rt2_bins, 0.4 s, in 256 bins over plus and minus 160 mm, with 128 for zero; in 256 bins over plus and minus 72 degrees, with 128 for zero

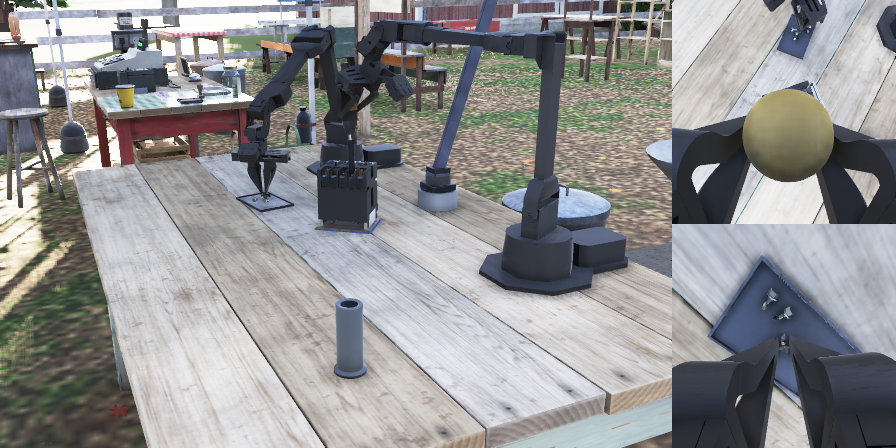R 385 -242 35, -1 -3 -100, -81 59 -1, 10. L 273 67 270, 22 -43 -87, -88 -47 0, 35. Camera 897 1484 525, -36 -88 -31, -92 39 -2

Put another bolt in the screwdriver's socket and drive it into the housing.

0 128 128 128 128 128 128 218 128 129 148 127 128 129 158
